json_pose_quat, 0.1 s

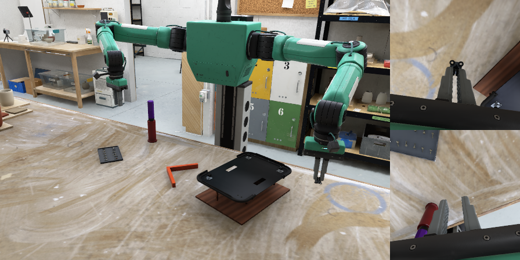R 485 -329 197, 0 0 -100, -26 -96 0, 22. L 594 612 141, 0 0 -100, 19 -98 0, 8. Base. Camera 1541 709 650, -80 -47 -38, -51 86 1
{"right": {"position": [0.485, -0.329, 0.197], "rotation": [0.000, 0.991, -0.133, -0.002], "gripper": 0.022}, "left": {"position": [0.594, 0.612, 0.141], "rotation": [0.002, -0.995, -0.097, -0.002], "gripper": 0.008}, "base": [0.000, 0.000, 0.000]}

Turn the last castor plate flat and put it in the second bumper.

{"right": {"position": [0.486, -0.329, 0.198], "rotation": [-0.001, 0.991, -0.133, -0.002]}, "left": {"position": [0.623, 0.570, 0.153], "rotation": [0.002, -0.999, -0.049, -0.001], "gripper": 0.007}}
